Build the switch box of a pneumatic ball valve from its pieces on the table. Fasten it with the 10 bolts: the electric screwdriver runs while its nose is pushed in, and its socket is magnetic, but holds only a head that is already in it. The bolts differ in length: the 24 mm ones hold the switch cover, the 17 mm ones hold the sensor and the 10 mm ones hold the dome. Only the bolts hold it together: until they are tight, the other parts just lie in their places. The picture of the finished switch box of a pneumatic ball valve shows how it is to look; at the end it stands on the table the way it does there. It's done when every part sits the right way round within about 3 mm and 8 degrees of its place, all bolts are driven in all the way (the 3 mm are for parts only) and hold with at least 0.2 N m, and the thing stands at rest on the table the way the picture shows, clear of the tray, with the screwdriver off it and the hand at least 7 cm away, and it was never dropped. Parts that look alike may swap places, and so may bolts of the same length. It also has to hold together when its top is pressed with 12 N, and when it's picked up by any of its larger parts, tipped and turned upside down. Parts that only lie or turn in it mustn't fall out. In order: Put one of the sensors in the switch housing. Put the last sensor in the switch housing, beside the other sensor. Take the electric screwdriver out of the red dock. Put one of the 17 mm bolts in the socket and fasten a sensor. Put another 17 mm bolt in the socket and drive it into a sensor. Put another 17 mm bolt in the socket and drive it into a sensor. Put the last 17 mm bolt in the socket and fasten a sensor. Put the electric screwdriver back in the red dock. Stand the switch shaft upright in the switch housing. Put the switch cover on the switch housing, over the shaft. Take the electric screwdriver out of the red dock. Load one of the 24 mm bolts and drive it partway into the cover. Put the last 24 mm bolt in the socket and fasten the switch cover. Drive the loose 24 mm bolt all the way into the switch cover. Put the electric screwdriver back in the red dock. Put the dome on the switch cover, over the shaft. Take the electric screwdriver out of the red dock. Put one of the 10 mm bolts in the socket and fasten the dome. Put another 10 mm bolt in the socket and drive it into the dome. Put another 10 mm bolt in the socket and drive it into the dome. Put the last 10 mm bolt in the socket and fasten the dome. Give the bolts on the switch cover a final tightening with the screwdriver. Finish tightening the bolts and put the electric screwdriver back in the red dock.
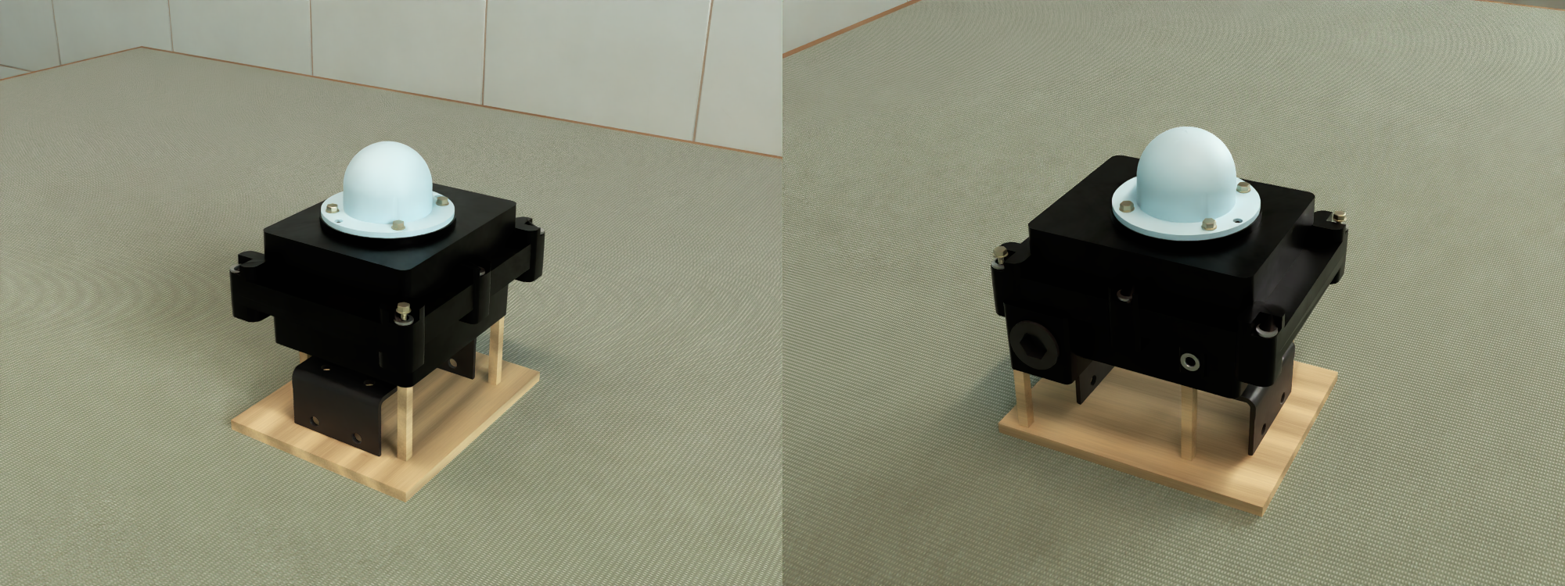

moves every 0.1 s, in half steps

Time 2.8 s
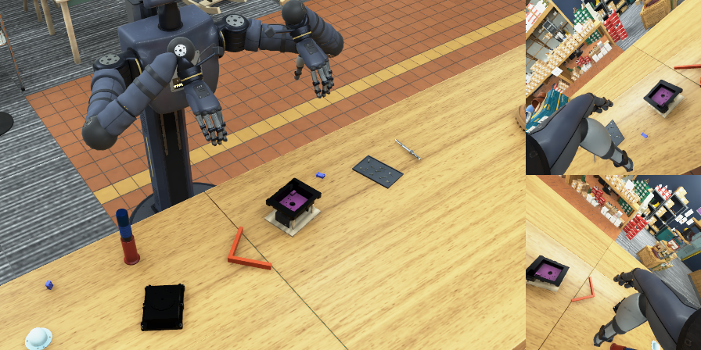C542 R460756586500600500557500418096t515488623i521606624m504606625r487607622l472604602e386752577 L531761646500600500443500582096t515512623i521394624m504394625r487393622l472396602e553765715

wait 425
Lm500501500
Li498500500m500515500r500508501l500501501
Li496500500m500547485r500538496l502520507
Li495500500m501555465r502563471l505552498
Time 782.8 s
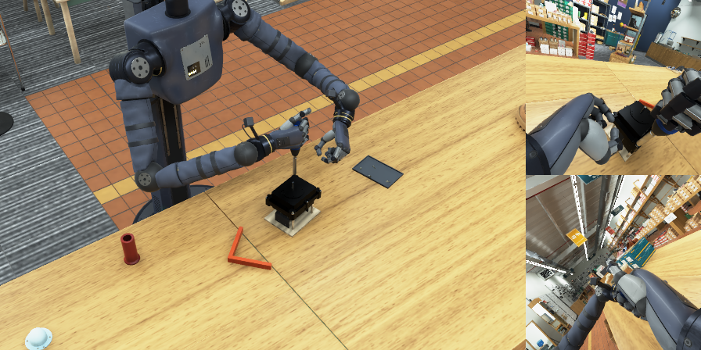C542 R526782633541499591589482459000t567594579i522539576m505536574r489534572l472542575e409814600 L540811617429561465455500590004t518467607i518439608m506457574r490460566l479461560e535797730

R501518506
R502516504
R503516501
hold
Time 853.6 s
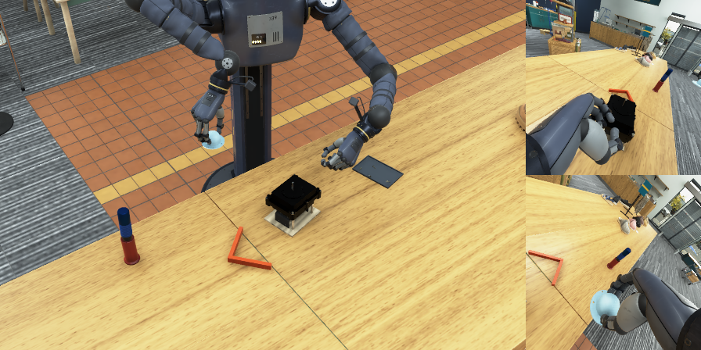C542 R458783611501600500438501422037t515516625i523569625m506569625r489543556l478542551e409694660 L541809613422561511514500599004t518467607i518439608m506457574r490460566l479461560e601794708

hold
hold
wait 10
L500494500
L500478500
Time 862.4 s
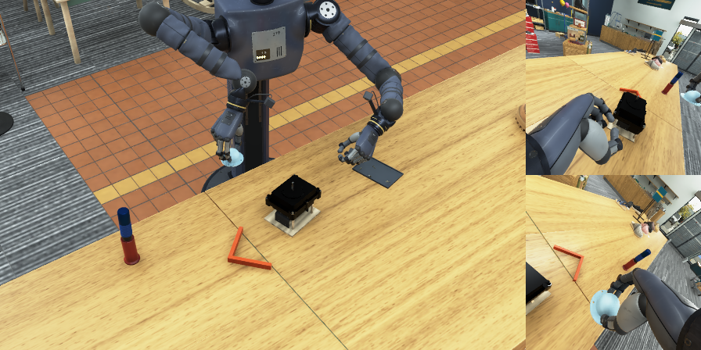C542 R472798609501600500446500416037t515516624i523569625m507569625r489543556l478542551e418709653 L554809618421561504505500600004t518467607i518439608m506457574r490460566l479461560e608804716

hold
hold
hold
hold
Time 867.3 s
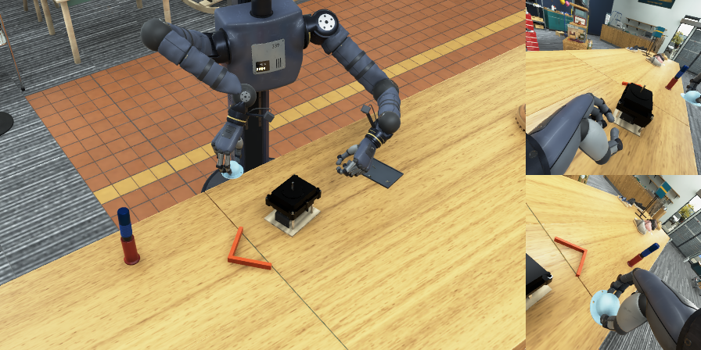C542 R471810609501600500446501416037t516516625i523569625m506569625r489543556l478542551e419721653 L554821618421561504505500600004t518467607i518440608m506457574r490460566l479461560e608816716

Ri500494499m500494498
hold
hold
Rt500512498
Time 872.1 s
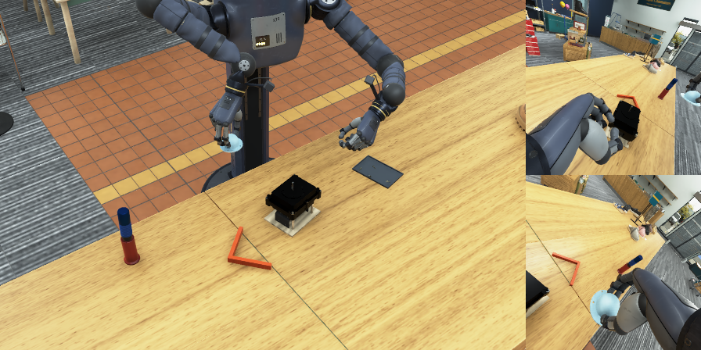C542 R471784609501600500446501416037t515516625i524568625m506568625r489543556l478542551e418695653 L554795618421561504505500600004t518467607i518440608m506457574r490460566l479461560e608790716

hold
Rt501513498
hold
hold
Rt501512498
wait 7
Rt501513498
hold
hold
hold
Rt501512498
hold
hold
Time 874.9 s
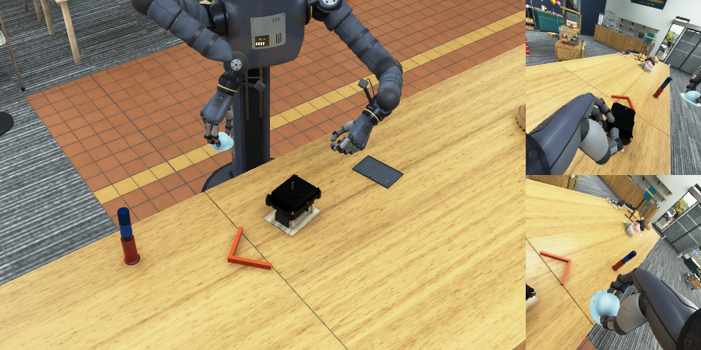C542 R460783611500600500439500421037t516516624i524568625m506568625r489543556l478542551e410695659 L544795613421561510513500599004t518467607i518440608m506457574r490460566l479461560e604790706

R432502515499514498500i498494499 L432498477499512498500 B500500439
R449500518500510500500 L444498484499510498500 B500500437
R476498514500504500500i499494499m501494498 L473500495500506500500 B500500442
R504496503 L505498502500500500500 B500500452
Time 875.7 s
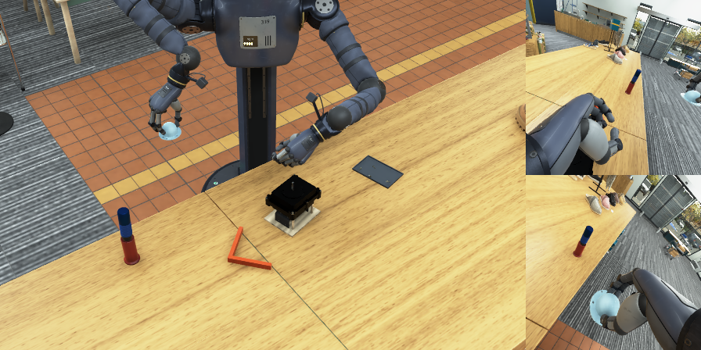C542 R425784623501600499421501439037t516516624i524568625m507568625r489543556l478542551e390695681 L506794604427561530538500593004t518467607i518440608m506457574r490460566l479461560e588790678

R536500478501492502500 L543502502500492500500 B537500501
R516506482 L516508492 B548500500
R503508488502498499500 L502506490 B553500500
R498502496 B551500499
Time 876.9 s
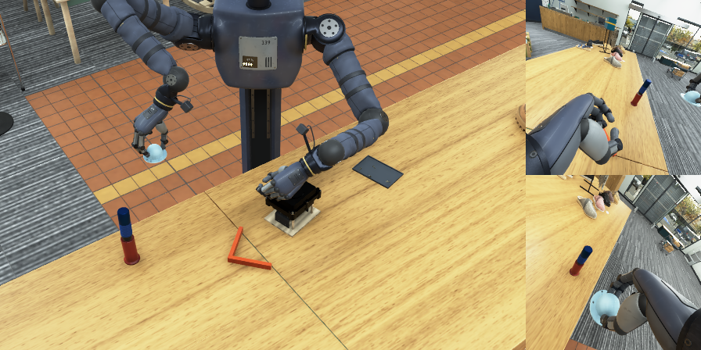C542 R411784599501600499413500450037t516516624i523568625m506568625r489543556l478542551e383695662 L489794570431561540550500587004t518467607i518440608m506457574r490460566l479461560e579790633

R472500520 L465500501 B500500448
R504496505 L504498503500500500500e503492501 B500500461
R533496480498494501500e511498473 L541498498501492502500 B500500481
R549498459500488500500 L568502490501488502500
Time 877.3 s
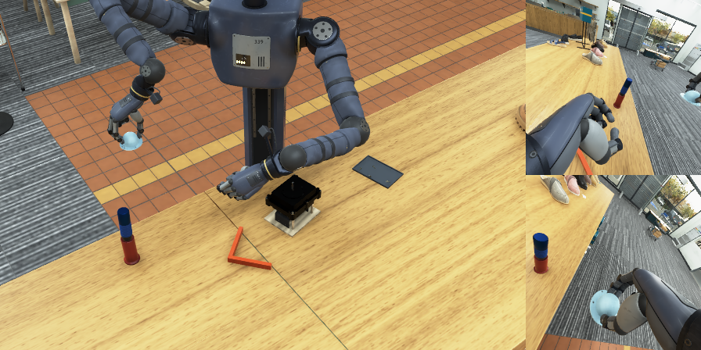C542 R396784611501600499408501462037t516516624i523568625m506568625r489543556l478542551e376695676 L469794572437561548561500579004t518467607i518440608m506457574r490460566l479461560e568789623

R550502456503488501500 L570504489500488500500
R536500468501492502500 L548500493500490500500
R516500488 L520498500
R502498499499498498500 L504498503
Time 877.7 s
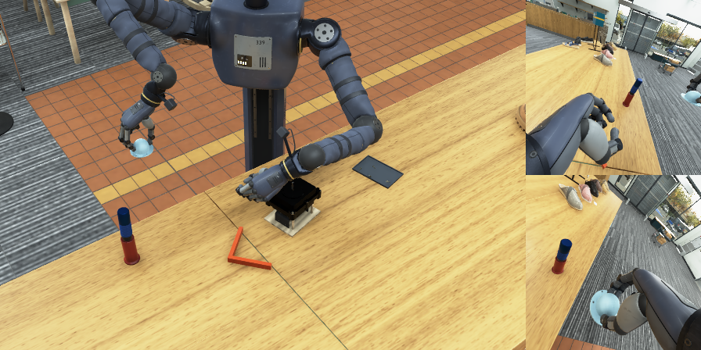C542 R405784604500600500410500456037t516516624i523568625m506568625r489543556l478542551e381695668 L481795570434561543555500584004t518467607i518440608m506457574r490460566l479461560e576790627

hold
hold
Rt500512499
R502500499
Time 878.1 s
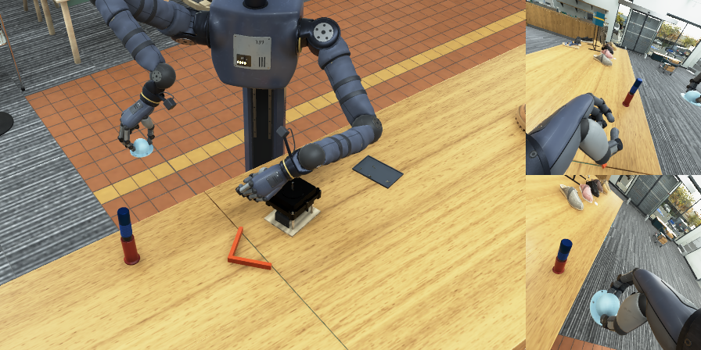C542 R404784604501600500411501455037t516516624i523568625m506568625r489543556l478542551e381695669 L481795570434561544555500584004t518467607i518440608m506457574r490460566l479461560e576790627

hold
hold
L500500500
hold
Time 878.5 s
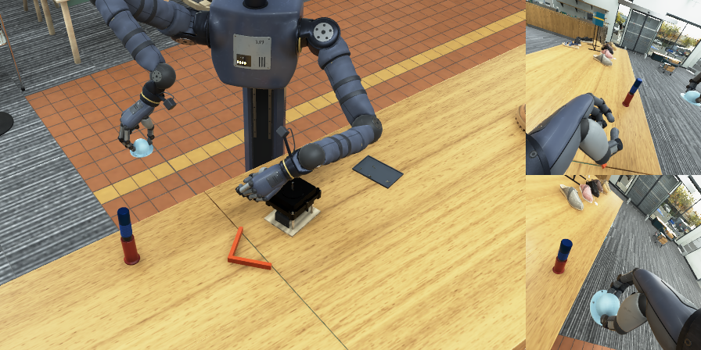C542 R404784604501600500411501455037t515516625i523568625m506568625r489543556l478542551e381695669 L481795570434561544555500584004t518467607i518440608m506457574r490460566l479461560e576790627

hold
hold
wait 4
R501504502t501513498 L500504500
R501516502e500518500 L500518500e500518500
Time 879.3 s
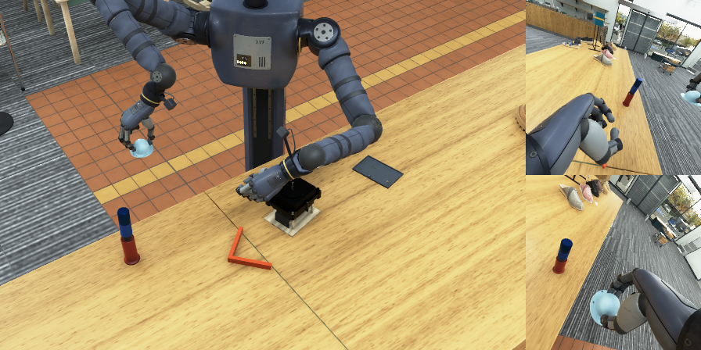C542 R405784604501600500411501455037t515516625i523568625m506568625r489543556l478542551e381695668 L481795570434561543555500584004t518467607i518440608m506457574r490460566l479461560e576790627

R500534500e499536503 L500534500e500536500
R499546498e499548503 L500546500e500548500
R499548498e499550503 L500548500e500550500
R500544500e501546502 L498546501e502548499
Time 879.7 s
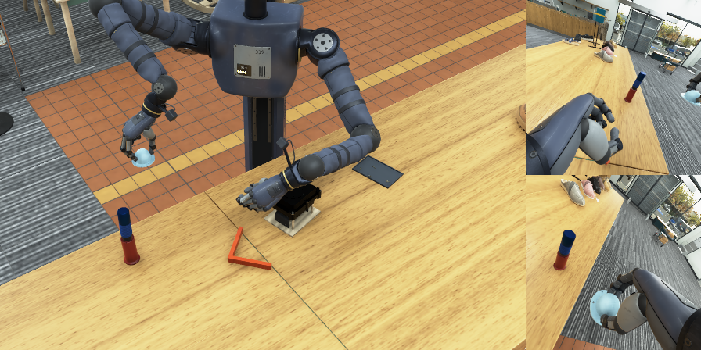C542 R404795604501600500411501455037t515516625i523568625m506568625r489543556l478542551e381704668 L481806570434561544555500584004t518467607i518440608m506457574r490460566l479461560e576799627

R501534502e502536504 L500532500e501536497
R501516502 L501514502
L501502502
hold
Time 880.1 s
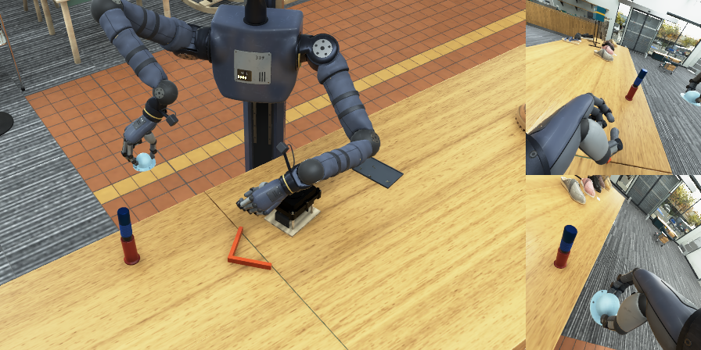C542 R405798604501600500411501455037t515516625i523568625m506568625r489543556l478542551e381709669 L481808570434561544555500584004t518467607i518440608m506457574r490460566l479461560e576804627

L500502500
hold
hold
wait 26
R500504500 L500504500
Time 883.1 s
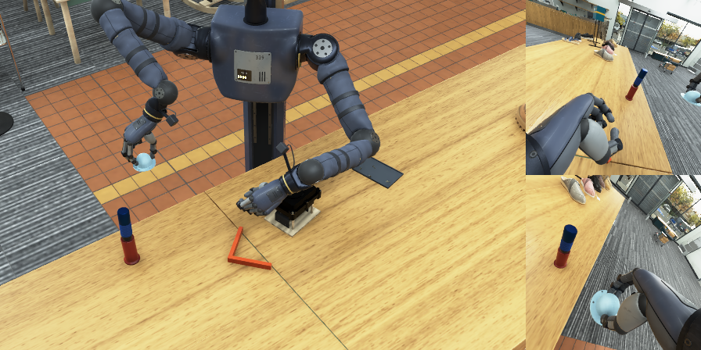C542 R404798604501600500411501455037t515516625i523568625m506568625r489543556l478542551e381709669 L481809570434561544555500584004t518467607i518440608m506457574r490460566l479461560e576804627

R500516500e500518500 L500516500e500518500
R500534500e499536503 L500534500e500536500
R500544500e499548503 L500544500e500546500
R500544500e499546503 L500544500e500546500
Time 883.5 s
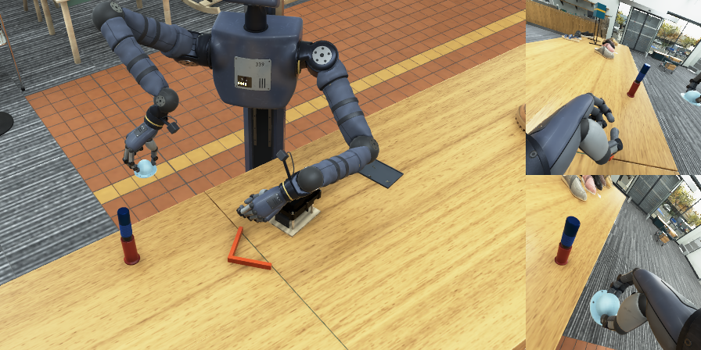C542 R404806604501600500411501455037t515516625i523568625m506568625r489543556l478542551e381715668 L481817570434561544555500584004t518467607i518440608m506457574r490460566l479461560e576810627

R500540500e501542502 L500540500e500542500
R500528500 L500528500
hold
hold
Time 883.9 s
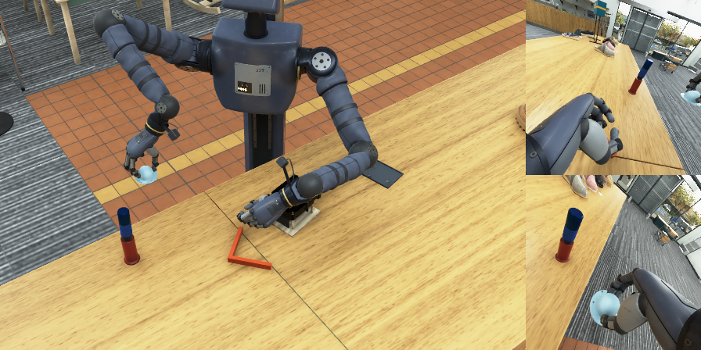C542 R404810604501600500411501455037t515516625i523568625m506568625r489543556l478542551e381721668 L481821570434561544555500584004t518467607i518440608m506457574r490460566l479461560e576816627

hold
hold
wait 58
L501500502
R494494507500496500500e485512516 L513492505498500496500
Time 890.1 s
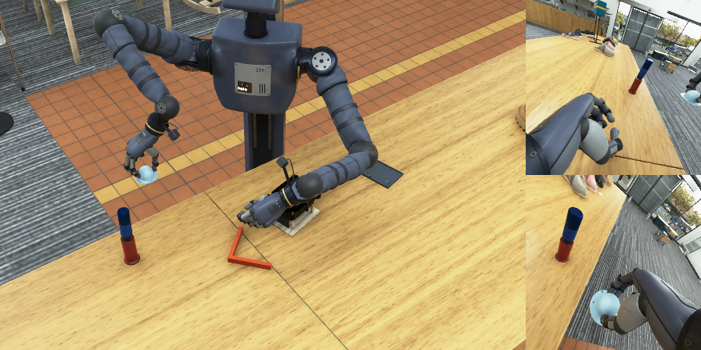C542 R404810604501600500411501455037t515516625i523568625m506568625r489543556l478542551e381721668 L481821570434561544555500584004t518467607i518440608m506457574r490460566l479461560e576816627

R487488515500490500500 L532482507496498491500
R480478523500484500500 L552466511490496483500
R476470529500478500500 L565450516486496476500
R473468533500474500500 L573446519484496470500
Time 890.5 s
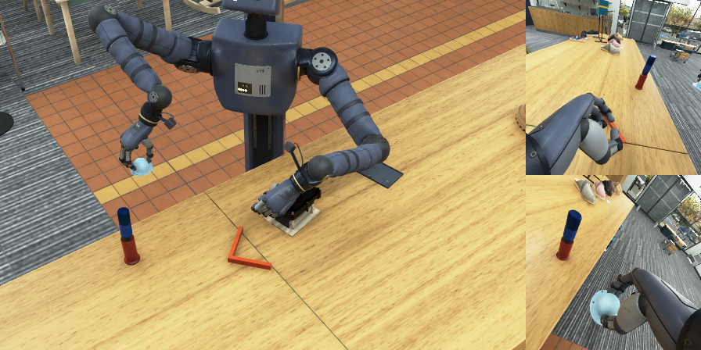C542 R400805609501600500418501443037t515516625i523568625m506568625r489543556l478542551e374723678 L493814573443574536552499585004t518467607i518440608m506457574r490460566l479461560e585811628

R469466532500472500500e450524581 L574448520483496468500
R470468530500472500500 L571450519482494466500
R471472527500470500500 L568450517482494466500
R473472526500470500500 L566450513482496466500
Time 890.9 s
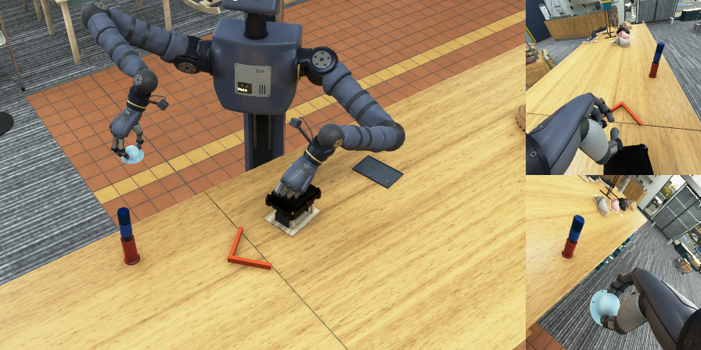C542 R393799615501600500433501426037t515516625i523568625m506568625r489543556l478542551e364729696 L509803576462590522548498588004t518467607i518440608m506457574r490460566l479461560e596799630

R472470529500470500500 L568454512483496468500
R470470530500470500500 L569454514483494468500
R470470530501470502500 L569452514482494466500
R468470531501470502500 L569452516485496467500
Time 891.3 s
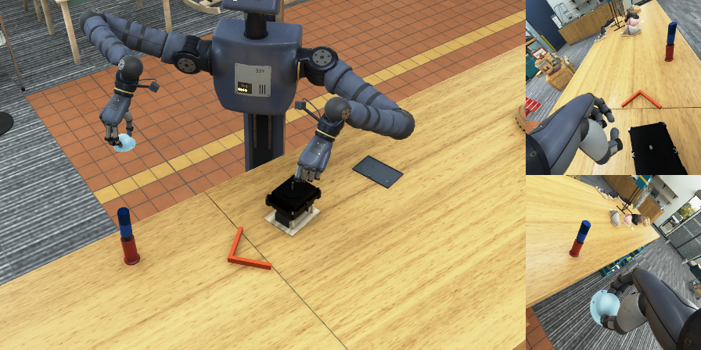C542 R387792622501600500451500413037t515516625i523568625m506568625r489543556l478542551e356743711 L525793579484598508544499590004t518467607i518440608m506457574r490460566l479461560e602789632

R467470529500470500500 L569452516485496469500
R471470527502472499500 L558458515487496477500
R474472525503476501500 L543470511492498484500
R478476519501482502500 L527484505496500491500
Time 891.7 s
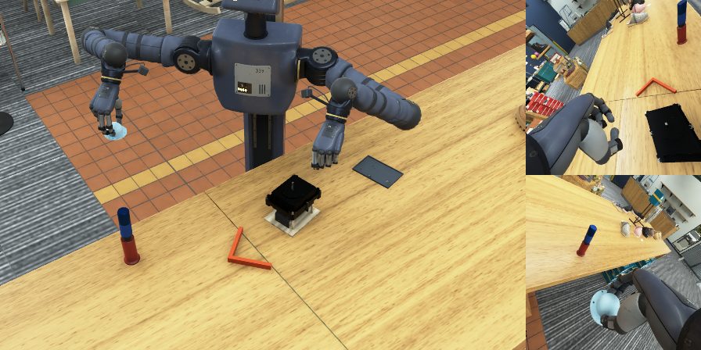C542 R380786628501600500469501405037t515516625i523568625m506568625r489543556l478542551e352763718 L537785581500600500541500591004t518467607i518440608m506457574r490460566l479461560e607782635

R482482513500486500500
R488488508500492500500
L500500500
hold
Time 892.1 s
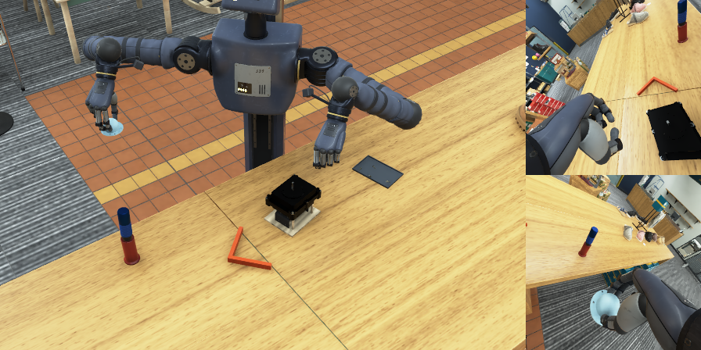C542 R378784629501600500474500403037t515516625i523568625m506568625r489543556l478542551e352770718 L538785581500600500542500591004t518467607i518440608m506457574r490460566l479461560e607782635

R501500502501500502500
hold
hold
hold
B500500501
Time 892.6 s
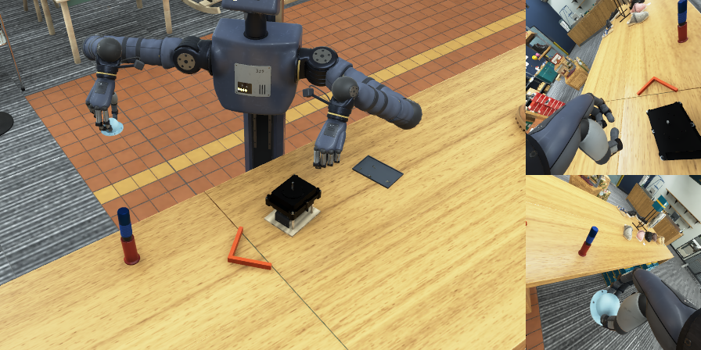C542 R378784629500600500474501403037t515516625i523568625m506568625r489543556l478542551e352770718 L538785581500600500541500591004t518467607i518440608m506457574r490460566l479461560e607782635

R504500494500498500500 L505500502500498500500 B500500507
R511500486500496500500 L516500506500496500500 B500500518
R521500475500494500500 L532500511500492500500 B500500530
R532498465500492500500 L543500517500490500500 B500500541
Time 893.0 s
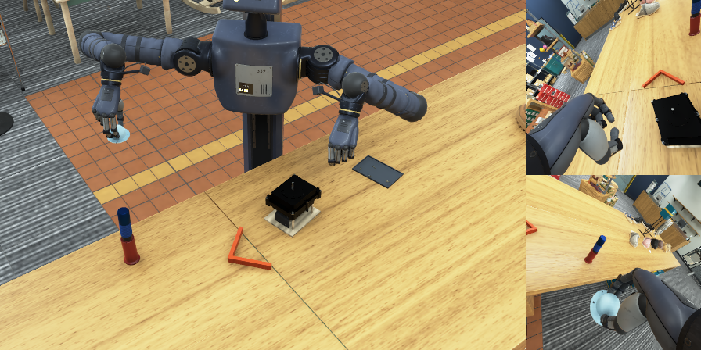C542 R387784618500600501484501401037t515516625i523568625m506568625r489543556l478542551e353762711 L551785586500600500531500595004t518467607i518440608m506457574r490460566l479461560e613781644

R537498465500490500500e513426485 L545500521500492500500 B500500550
R534498469499490498500 L541500521500492500500e528486546 B500500558
R529500473499492498500 L534500520500492500500 B500500565
R526498479498494501500e510466480 L529498519500492500500 B500500571
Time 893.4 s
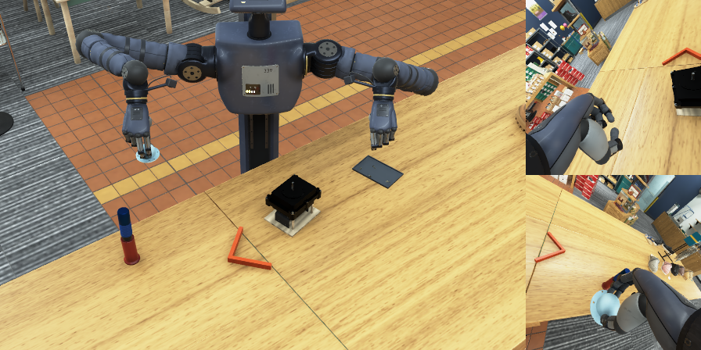C542 R415784595500600501509501400037t515517625i523568625m506568625r489543556l478542551e359747684 L581785605501600500507500600004t518467607i518440608m506457574r490460566l479461560e628778676

R526500485498494501500 L525500519500494500500 B500500575
R522500490499494498500 L519502517500496500500 B500500578
R514500493 L512500512 B500500578
R507498497 L505498506500498500500 B500500577
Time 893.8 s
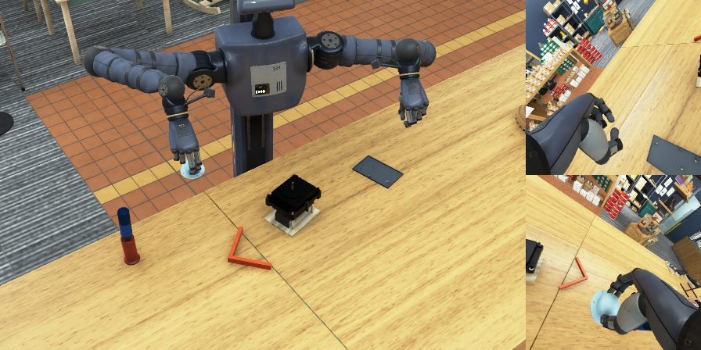C542 R450784579500600501535501406037t515517625i523568625m506568625r489543556l478542551e373743651 L608785632500600500481500598004t518467607i518440608m506457574r490460566l479461560e634776715

R500498500e500506496 B500500575
R494500501 L496500497 B500500571
R488500503500502500500 L493500490500502500500 B500500565
R478500504500504500500 L489500481500504500500 B500500558
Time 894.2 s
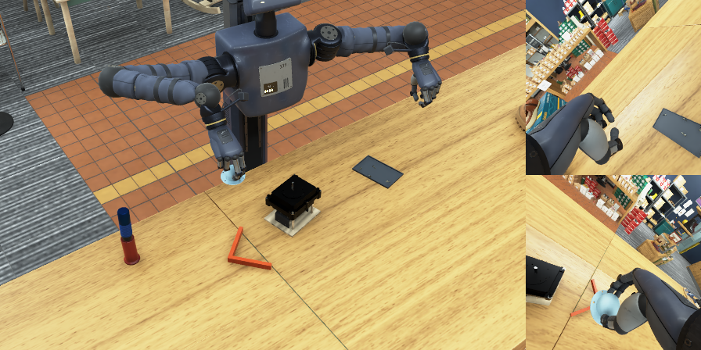C542 R478783573500600501553501415037t515517625i523568625m506568625r489543556l478542551e389744627 L622785657500600500461500592004t518467607i518440608m506457574r490460566l479461560e631777745

R471500505500506500500 L485500474500506500500 B500500549
R466502503500506500500 L483498468500508500500 B500500540
R459500502500508500500 L483498464500508500500 B500500529
R455500503500510500500 L483500459500508500500 B500500518
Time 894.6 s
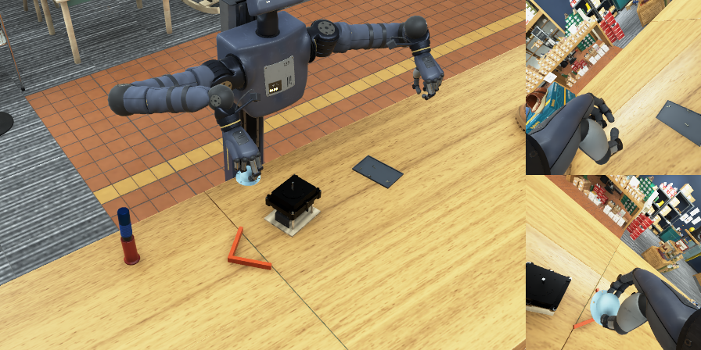C542 R485783573500600501557501418037t515517625i523568625m506568625r489543556l478542551e396753616 L625785664500600500456500590004t518467607i518440608m506457574r490460566l479461560e628779754

R453500503500510500500 L481500456502510499500 B499500507
R453500504500508500500 L480500458502510499500 B491500501
R461500503501506502500 L485500467500508500500 B476500500
R475496507 L487496486 B461500500
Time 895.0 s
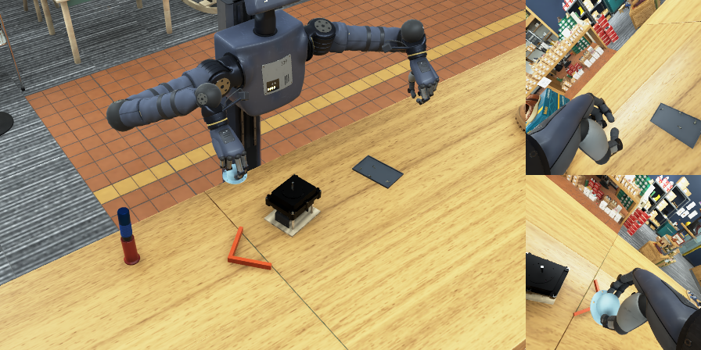C542 R474784577500600502553501415037t515517625i523568625m506568625r489543556l478542551e391768619 L618786661500600501462499592004t518467607i518440608m506457574r490460566l479461560e627781749

R484492514498502501500 L491492504 B452500500
R492496511t500512498 L494496505 B451500500
L499500498 B458500500
B470500500
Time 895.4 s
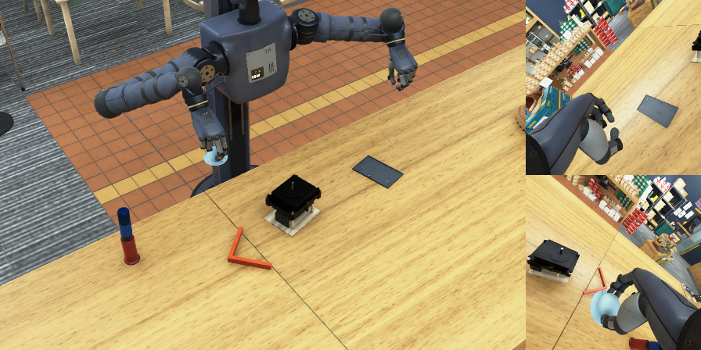C542 R461783595500600501553500415037t515517625i523568625m506568625r489543556l478542551e379770635 L605785678500600500462500592004t518467607i518440608m506457574r490460566l479461560e615781764

Ri499495499 B486500500
Rt501512498
hold
hold
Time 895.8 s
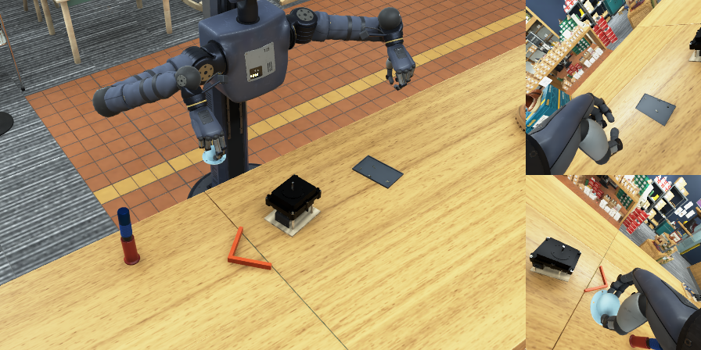C542 R460784596500600501553501415037t515517624i523568625m506568625r489543556l478542551e377770638 L605785679500600500462500592004t518467607i518440608m506457574r490460566l479461560e613781767

hold
hold
R500498500
hold
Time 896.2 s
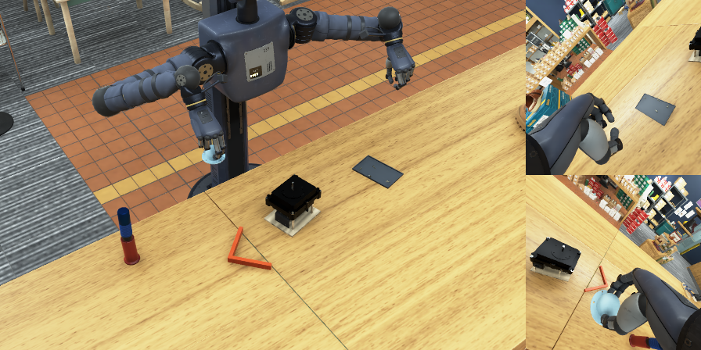C542 R460784596500600501553501415037t515517624i523568625m506568625r489543556l478542551e377769638 L605785679500600500462500592004t518467607i518440608m506457574r490460566l479461560e613781766

hold
hold
hold
hold
hold
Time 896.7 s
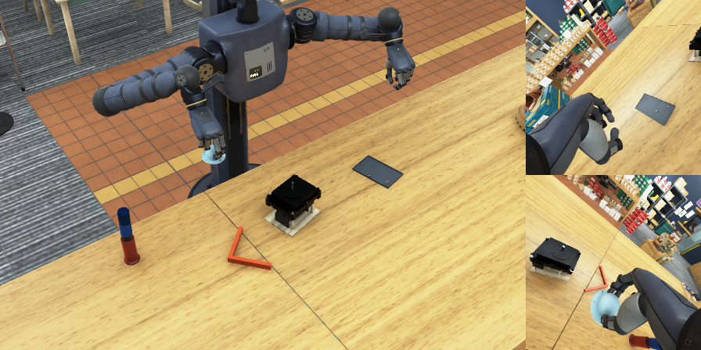C542 R460784596500600501553501415037t515517624i523568625m506568625r489543556l478542551e377769638 L605785679500600500462500592004t518467607i518440608m506457574r490460566l479461560e613781766

hold
hold
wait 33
R498512501500502500500
R496528500500506500500
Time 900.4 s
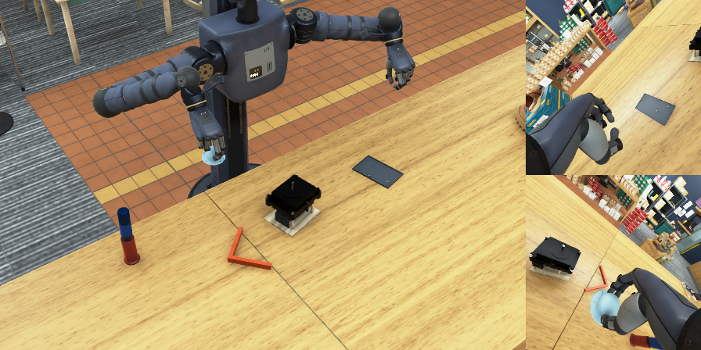C542 R460785596500600501552501414037t515517624i523568625m506568625r489543556l478542551e377771638 L605785679500600500462500592004t518467607i518440608m506457574r490460566l479461560e613781766

R491548500498510501500
R492566502497514499500
R494580501497518499500
R495586498498522501500
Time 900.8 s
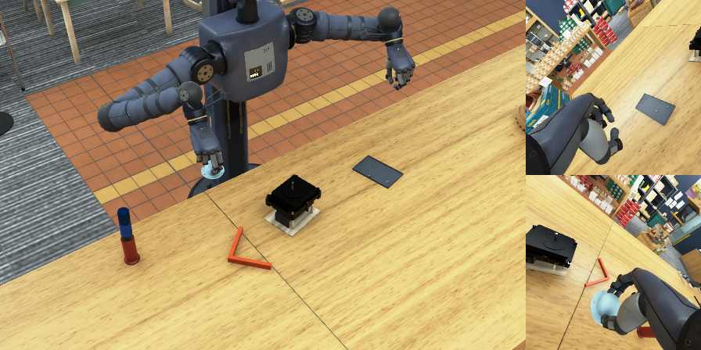C542 R458801596500600499541499409037t515517624i523568625m506568625r489543556l478542551e378785639 L605785679500600500462500592004t518467607i518440608m506457574r490460566l479461560e613781766

R493588499498524501500
R493588499497524499500e497554526
R492590497497524499500
R495592498496522500500
